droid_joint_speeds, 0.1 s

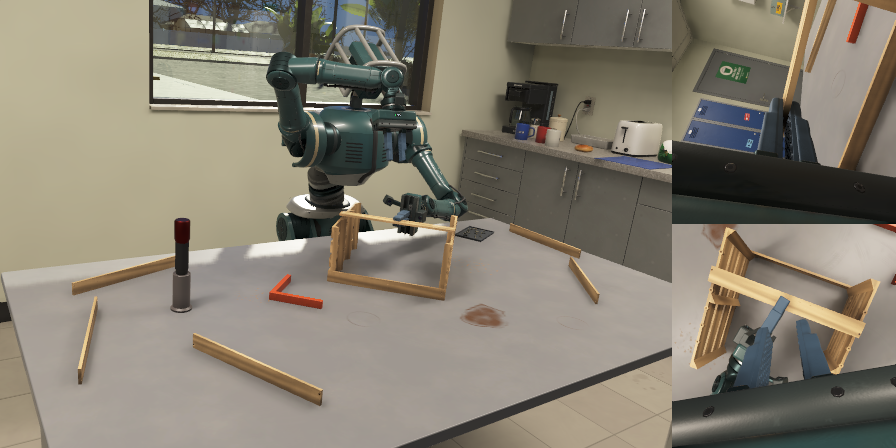R joints -34 147 56 99 -66 79 68, 487 -181 331, 36 -10 -93, -25 -97 0, 26. L joints 49 9 -64 89 -160 14 -62, 528 -184 162, 51 -86 0, 0 0 -100, 4. Torso joints 290. Base. Camera 1717 -1201 589, -79 54 -28, 54 83 8

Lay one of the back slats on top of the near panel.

[-0.01, 0.01, 0.00, 0.00, 0.00, 0.00, 0.00, 0.77, -0.05, -0.01, 0.01, -0.07, 0.07, -0.08, -0.11, 1.00, 0.001, 0.000, 0.000, 0.00]
